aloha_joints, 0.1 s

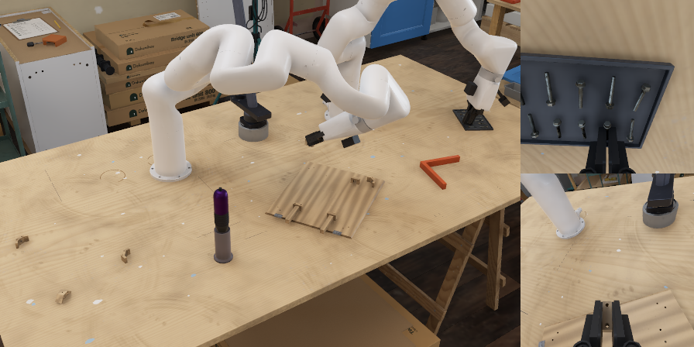R joints 17 49 37 72 -6 118 -135, 359 -17 163, -71 -41 -58, -32 91 -25, 9. L joints -9 29 -44 122 28 55 -8, 337 657 31, -11 -23 -97, 89 -45 0, 2. Camera 1516 -924 983, -71 45 -54, 53 85 0
[-0.154, 0.507, -0.769, 2.130, 0.489, 0.965, -0.145, 0.02, 0.305, 0.861, 0.640, 1.253, -0.108, 2.056, -2.362, 0.10]

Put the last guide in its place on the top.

[-0.155, 0.510, -0.767, 2.130, 0.490, 0.964, -0.146, 0.00, 0.374, 1.010, 0.663, 1.162, -0.151, 2.022, -2.472, 0.00]
